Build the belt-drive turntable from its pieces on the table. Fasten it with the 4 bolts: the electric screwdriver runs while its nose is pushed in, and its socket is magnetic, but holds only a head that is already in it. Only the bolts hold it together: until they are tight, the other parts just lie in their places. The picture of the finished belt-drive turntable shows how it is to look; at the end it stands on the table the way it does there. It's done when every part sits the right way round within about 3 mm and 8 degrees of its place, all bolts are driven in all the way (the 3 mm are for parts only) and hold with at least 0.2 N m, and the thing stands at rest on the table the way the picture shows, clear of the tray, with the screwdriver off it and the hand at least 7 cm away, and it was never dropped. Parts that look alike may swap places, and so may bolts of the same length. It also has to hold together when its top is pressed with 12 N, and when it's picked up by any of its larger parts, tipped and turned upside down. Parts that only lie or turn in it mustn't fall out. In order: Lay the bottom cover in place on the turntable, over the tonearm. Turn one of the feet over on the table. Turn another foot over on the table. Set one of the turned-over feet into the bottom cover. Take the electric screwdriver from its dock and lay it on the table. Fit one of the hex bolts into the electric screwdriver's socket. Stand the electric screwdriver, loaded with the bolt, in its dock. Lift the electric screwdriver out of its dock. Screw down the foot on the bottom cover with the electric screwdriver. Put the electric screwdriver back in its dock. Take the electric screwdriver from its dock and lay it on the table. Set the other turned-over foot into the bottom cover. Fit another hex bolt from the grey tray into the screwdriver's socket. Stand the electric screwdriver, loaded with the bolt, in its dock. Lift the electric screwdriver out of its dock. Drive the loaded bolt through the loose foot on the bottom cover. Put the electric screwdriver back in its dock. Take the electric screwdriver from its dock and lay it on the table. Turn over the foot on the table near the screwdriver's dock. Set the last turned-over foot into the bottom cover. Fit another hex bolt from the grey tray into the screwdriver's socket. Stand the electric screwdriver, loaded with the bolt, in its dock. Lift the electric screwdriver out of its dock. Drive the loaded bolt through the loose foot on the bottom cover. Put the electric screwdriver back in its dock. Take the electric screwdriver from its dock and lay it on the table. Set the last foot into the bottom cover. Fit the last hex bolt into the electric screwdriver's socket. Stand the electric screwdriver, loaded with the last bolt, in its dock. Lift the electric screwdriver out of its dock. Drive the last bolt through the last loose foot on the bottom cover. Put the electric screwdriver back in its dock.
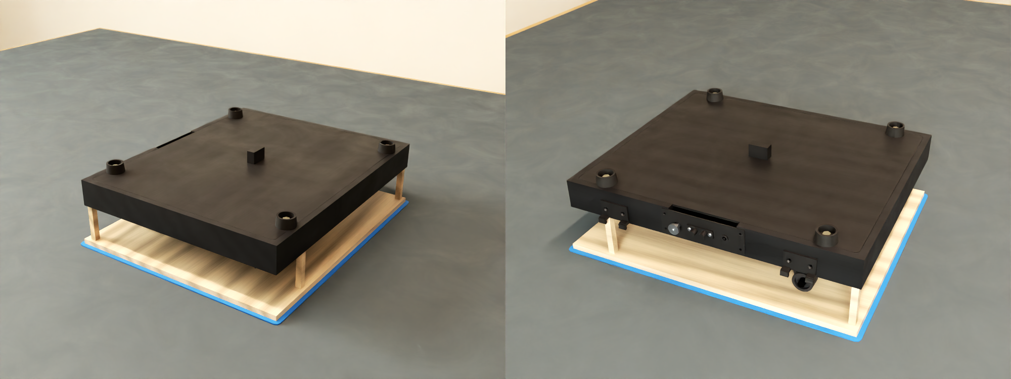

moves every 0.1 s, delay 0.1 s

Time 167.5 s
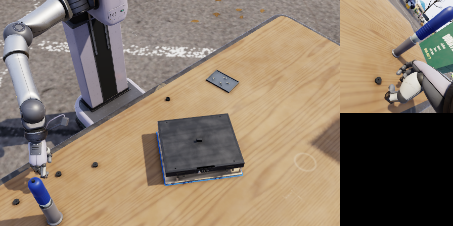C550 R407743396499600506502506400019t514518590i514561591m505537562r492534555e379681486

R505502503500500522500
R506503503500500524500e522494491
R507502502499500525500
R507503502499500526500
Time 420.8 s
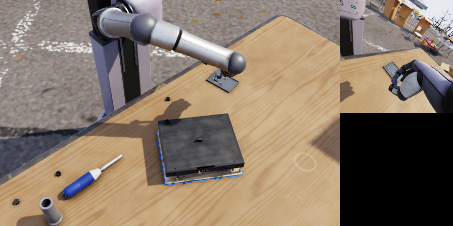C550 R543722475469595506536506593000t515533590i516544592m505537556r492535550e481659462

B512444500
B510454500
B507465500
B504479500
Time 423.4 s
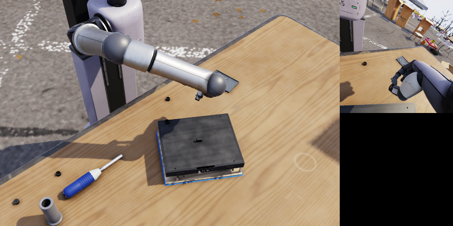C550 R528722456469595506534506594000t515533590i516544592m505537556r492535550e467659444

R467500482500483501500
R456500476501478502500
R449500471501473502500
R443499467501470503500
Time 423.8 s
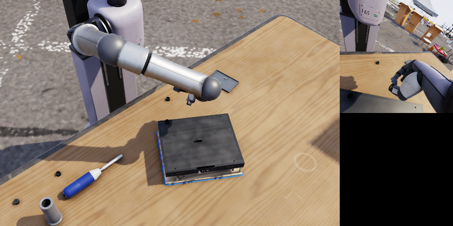C550 R517723449467595500515505599000t515533590i516544592m505537556r492535550e462659441

R440498464501469503500
R438498462501468503500
R437499461501468503500
R436499461501468503500
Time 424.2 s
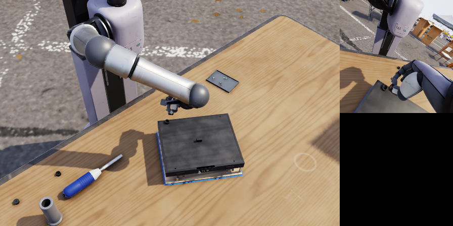C550 R499722438467594490482504598000t515533590i516544592m505537556r492535550e454657437

R436499462500468503500
R438506464500469502500
R443517467500470502500
R454533474501475502500
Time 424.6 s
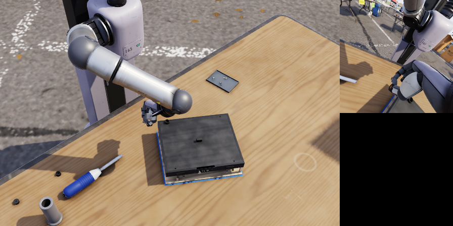C550 R480724426470593480452503588000t515533590i516544591m505537556r492535550e443656435

R466547480500480502500
R477552486500486502500
R484549490500490501500
R488540494500494501500e502520491
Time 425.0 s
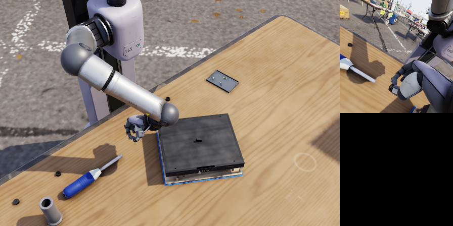C550 R471738420472593476437501577000t515533590i516544591m505537556r492535550e441661432

R492530497500496500500
R495518499
R498509500
hold
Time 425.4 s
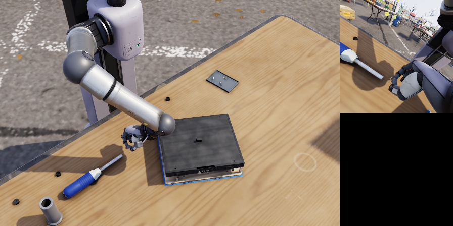C550 R469746419473593475434501575000t515533590i516544591m505537556r492535550e441665430

hold
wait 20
Rt500502499
Rt499502499
hold
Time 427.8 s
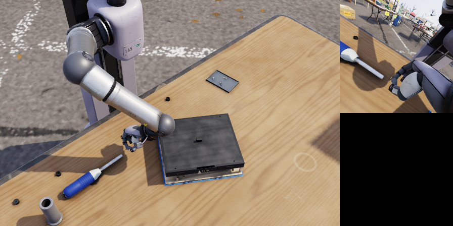C550 R469746419473593475434501575000t515533590i516544591m505537556r492535550e441665430

hold
hold
hold
hold
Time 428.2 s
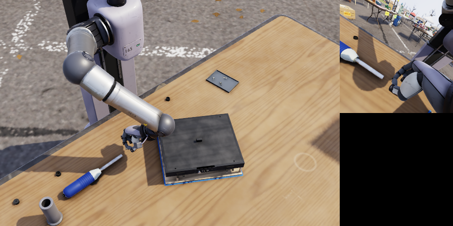C550 R469746419473593475434501575000t514533590i516544591m505537556r492535550e441665430

Rt500502499
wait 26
Rt501502499
hold
hold
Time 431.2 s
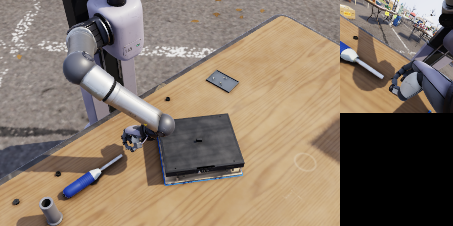C550 R469746419473593475434501575000t514533590i516544591m505537556r492535550e441665430

hold
Rt500502499
hold
hold
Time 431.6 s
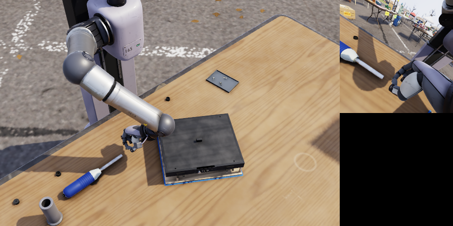C550 R469746419473593475434501575000t515533590i516544591m505537556r492535550e441665430

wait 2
R500500501
R499503501500499500500
R497507500
R496510499
R495512498499499501500
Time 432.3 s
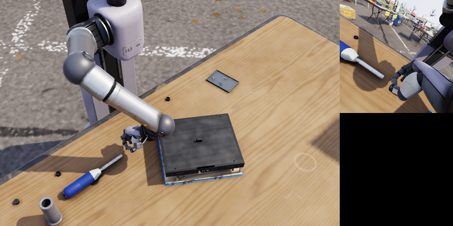C550 R468748419473593475433501575000t515533590i516544591m505537556r492535550e441666430

R495511498
R495509498
hold
hold
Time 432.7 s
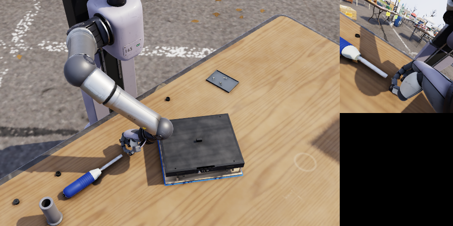C550 R467751418473593474433501574000t515533590i516544591m505537556r492535550e441667429

hold
hold
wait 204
Ri501496498
hold
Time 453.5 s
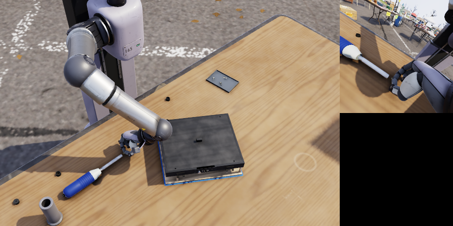C550 R466751417473593474433501574000t515533590i516544591m505537556r492535550e441667429

hold
hold
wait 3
B500499500
B501496500
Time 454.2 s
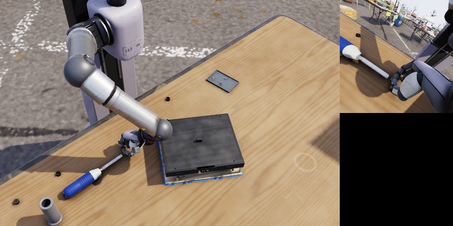C550 R466751417473593474433501574000t514533590i516543592m505537556r492535550e441667429

B501494500
hold
hold
R501499502500500500500
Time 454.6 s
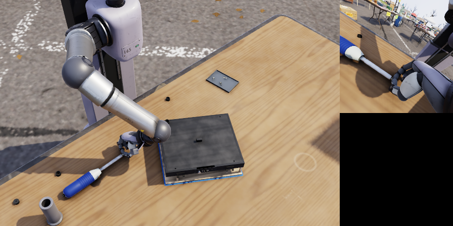C550 R465752416473593474433501574000t514533590i516543592m505537556r492535550e440667428

R501499501
hold
hold
hold
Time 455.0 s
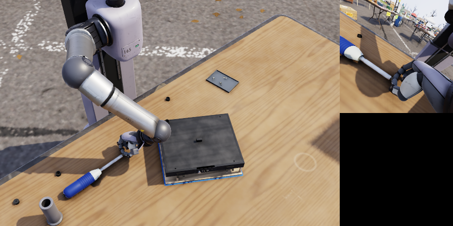C550 R465751416473593474433501574000t514533590i516543592m505537556r492535550e440668428

hold
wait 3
Rt501502499
hold
hold
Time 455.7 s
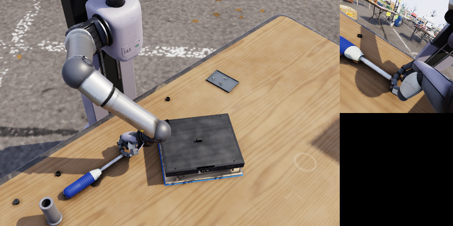C550 R466751416473593474433501574000t515532590i516543592m505537556r492535550e440668428

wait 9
R499499500
hold
hold
hold
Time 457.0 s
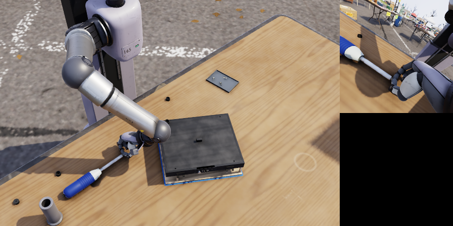C550 R465751416473593474433501574000t515532590i516543592m505537556r492535550e440668428

R500500501
hold
hold
R500500501
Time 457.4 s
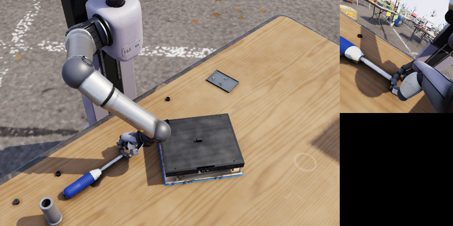C550 R465752416473593474433501574000t515532590i516543592m505537556r492535550e440668428

R500500501
Ri500497498
R500500501
R499500501
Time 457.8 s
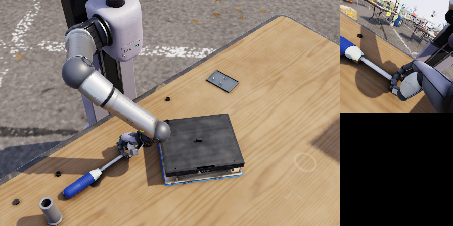C550 R465752416473593474433501574000t515532590i516543591m505537556r492535550e440668428

hold
hold
hold
R500500500
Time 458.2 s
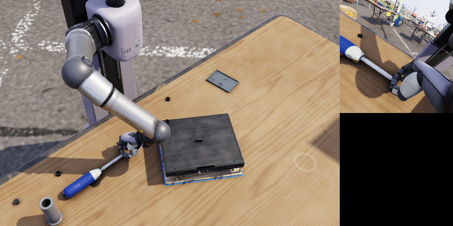C550 R465752416473593474433501574000t515532590i516543591m505537556r492535550e440668428

hold
hold
hold
hold
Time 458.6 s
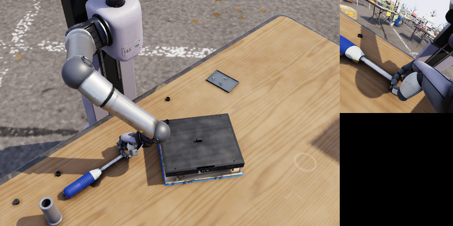C550 R465752416473593474433501574000t515532590i516543591m505537556r492535550e440668428

hold
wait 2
Re529475516
hold
hold
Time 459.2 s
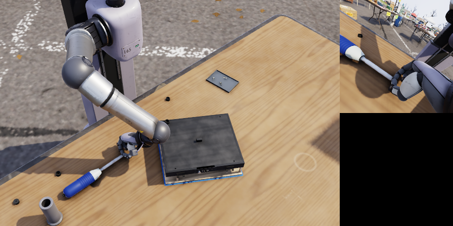C550 R465753416473593475433500574000t515532590i516543591m505537556r492535550e445664430

hold
hold
hold
R500499501
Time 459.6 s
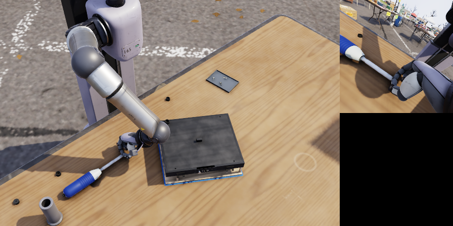C550 R465752416473593474433501574000t515532590i516543591m505537556r492535550e447662432

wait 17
Rt500503499
hold
hold
hold
hold
hold
hold
hold
hold
hold
hold
hold
hold
hold
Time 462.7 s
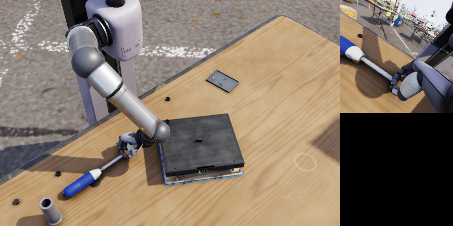C550 R465752416473593474433501574000t514532590i516543592m505537556r492535550e447662432

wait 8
Rt499503499
hold
hold
hold
hold
R499499501
R499499502
hold
R498499502
hold
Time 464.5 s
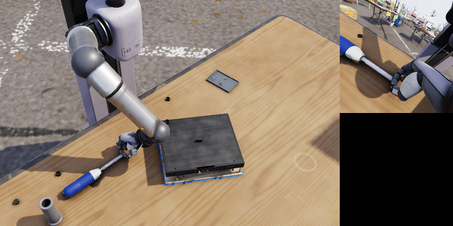C550 R465752416473593474433501574000t514532590i516543592m505537556r492535550e447661432

R498498502
Rt500502499
R499499502
R499499502
